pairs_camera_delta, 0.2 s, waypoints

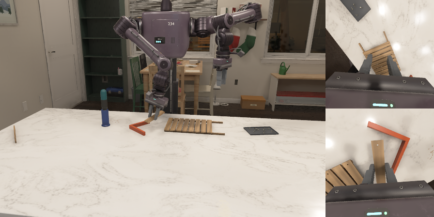R -52 42 1353, -22 89 39, -87 -36 34, 26. L 288 -128 1255, 0 96 29, -63 23 -74, 38. Base. Camera 1273, 0 -95 -30

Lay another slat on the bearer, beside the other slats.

R: position x=+0 y=+0 z=+0 rotation rx=+0.2 ry=+0.5 rz=-0.1 grip=-4 | L: position x=+0 y=+0 z=+0 rotation rx=+0.0 ry=+0.2 rz=-0.1 | base forward=+13 left=+143 turn_left=+11.8
